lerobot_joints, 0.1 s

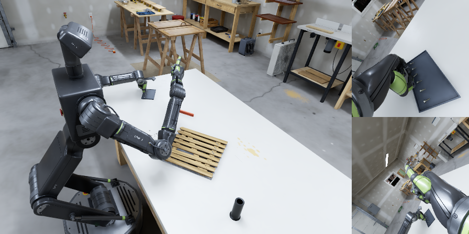R joints 46 19 -34 102 83 -31 59, 511 61 414, -20 97 11, 97 19 15, 0, tips 68 93 79, 22 36 68, 6 31 58, -11 29 55, -27 36 68. L joints 28 46 -24 80 14 -79 71, 529 495 13, 2 2 -100, -52 -85 -3, 0, tips 17 -37 106, 19 -56 108, 6 -43 74, -10 -40 66, -21 -39 60. Torso joints 396. Base. Camera -56 -1004 942, 41 70 -59, 88 -48 4
{"right_j1.pos": 46.4, "right_j2.pos": 19.2, "right_j3.pos": -33.6, "right_j4.pos": 102.2, "right_j5.pos": 83.0, "right_j6.pos": -31.3, "right_j7.pos": 59.1, "right_grip.pos": 0, "right_thumb_x.pos": 67.9, "right_thumb_y.pos": 93.5, "right_thumb_z.pos": 79.2, "right_index_x.pos": 22.2, "right_index_y.pos": 36.2, "right_index_z.pos": 67.8, "right_middle_x.pos": 5.6, "right_middle_y.pos": 31.5, "right_middle_z.pos": 58.3, "right_ring_x.pos": -11.2, "right_ring_y.pos": 28.9, "right_ring_z.pos": 55.0, "right_little_x.pos": -27.3, "right_little_y.pos": 36.0, "right_little_z.pos": 68.4, "left_j1.pos": 28.3, "left_j2.pos": 45.6, "left_j3.pos": -24.3, "left_j4.pos": 79.8, "left_j5.pos": 14.2, "left_j6.pos": -78.8, "left_j7.pos": 70.6, "left_grip.pos": 0, "left_thumb_x.pos": 17.4, "left_thumb_y.pos": -37.5, "left_thumb_z.pos": 106.2, "left_index_x.pos": 18.5, "left_index_y.pos": -56.1, "left_index_z.pos": 107.9, "left_middle_x.pos": 6.4, "left_middle_y.pos": -43.4, "left_middle_z.pos": 73.9, "left_ring_x.pos": -10.4, "left_ring_y.pos": -39.8, "left_ring_z.pos": 66.1, "left_little_x.pos": -21.4, "left_little_y.pos": -39.3, "left_little_z.pos": 59.9, "t1.pos": 396.1, "forward.pos": 0.0, "left.pos": 0.0, "turn_left.pos": 0.0}

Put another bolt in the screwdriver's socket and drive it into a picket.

{"right_j1.pos": 49.3, "right_j2.pos": 16.2, "right_j3.pos": -35.4, "right_j4.pos": 101.5, "right_j5.pos": 79.7, "right_j6.pos": -32.0, "right_j7.pos": 63.1, "right_grip.pos": 0, "right_thumb_x.pos": 64.7, "right_thumb_y.pos": 95.2, "right_thumb_z.pos": 79.4, "right_index_x.pos": 22.6, "right_index_y.pos": 37.4, "right_index_z.pos": 63.0, "right_middle_x.pos": 5.4, "right_middle_y.pos": 35.7, "right_middle_z.pos": 56.1, "right_ring_x.pos": -11.6, "right_ring_y.pos": 31.4, "right_ring_z.pos": 51.4, "right_little_x.pos": -27.5, "right_little_y.pos": 36.7, "right_little_z.pos": 65.7, "left_j1.pos": 28.1, "left_j2.pos": 45.4, "left_j3.pos": -24.4, "left_j4.pos": 79.8, "left_j5.pos": 13.8, "left_j6.pos": -78.5, "left_j7.pos": 70.8, "left_grip.pos": 0, "left_thumb_x.pos": 17.2, "left_thumb_y.pos": -37.3, "left_thumb_z.pos": 105.9, "left_index_x.pos": 18.4, "left_index_y.pos": -56.0, "left_index_z.pos": 107.9, "left_middle_x.pos": 6.3, "left_middle_y.pos": -44.0, "left_middle_z.pos": 74.4, "left_ring_x.pos": -10.4, "left_ring_y.pos": -39.8, "left_ring_z.pos": 66.2, "left_little_x.pos": -21.2, "left_little_y.pos": -39.3, "left_little_z.pos": 60.0, "t1.pos": 396.1, "forward.pos": 0.0, "left.pos": 0.1, "turn_left.pos": 0.0}
